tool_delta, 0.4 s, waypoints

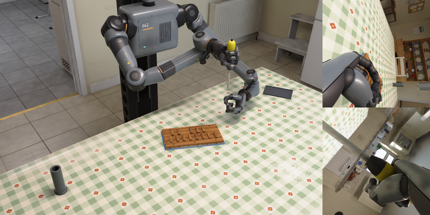R 283 607 1248, 3 8 -100, 100 -3 3, 0, tips 38 58 105, 24 37 71, 6 36 70, -12 33 64. L 279 841 1314, -93 -24 -26, -11 -50 86, 0, tips 18 -41 107, 24 -52 108, 6 -44 68, -13 -41 61. Base. Camera 950, -1 55 84, 100 2 0

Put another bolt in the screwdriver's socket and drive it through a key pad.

R551472513519508506500t499504498i498508486m503510487r501511490 L500500501t500499499i500503498m500500500r500500499 B500500500
